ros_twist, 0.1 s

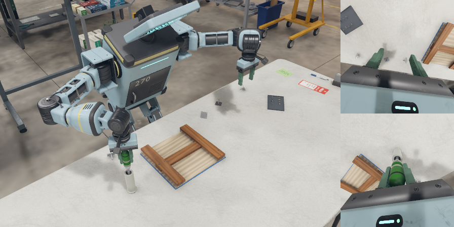R 471 -386 190, 0 0 -100, -50 -87 0, 31. L 470 339 282, 0 -1 -100, 0 -100 1, 70. Base. Camera 1340 -779 1122, -65 47 -60, 61 79 -4

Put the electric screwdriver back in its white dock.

right_twist: {linear: {x: 0.002, y: 0.000, z: -0.070}, angular: {x: 0.00, y: 0.00, z: 0.00}}
right_gripper: {position: 0.000}
left_twist: {linear: {x: 0.000, y: 0.000, z: 0.000}, angular: {x: 0.00, y: 0.00, z: 0.00}}
left_gripper: {position: 0.070}
cmd_vel: {linear: {x: 0.000, y: 0.000}, angular: {z: 0.00}}
